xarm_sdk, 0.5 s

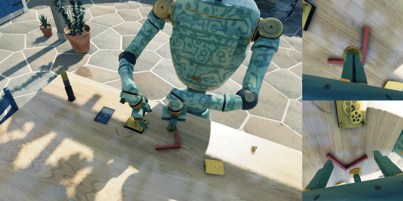R 426 -153 132, -22 32 -92, -96 -23 15, 90. L 401 -29 108, -1 0 -100, -35 94 0, 3. Base. Camera 1054 122 983, -64 -26 -72, -41 91 3
right.set_servo_cartesian([425.9, -153.4, 132.3, 170.7, 21.0, -79.8])
right.set_gripper_position(695)
left.set_servo_cartesian([401.3, -28.7, 108.5, -179.9, -0.4, -159.8])
left.set_gripper_position(21)
base.move(0.0, 0.0, 0.0)

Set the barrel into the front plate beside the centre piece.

right.set_servo_cartesian([425.9, -154.2, 132.1, 170.7, 21.0, -79.8])
left.set_servo_cartesian([401.4, -29.5, 108.7, -180.0, -0.3, -159.8])
left.set_gripper_position(0)
base.move(0.7, -118.8, 0.0)
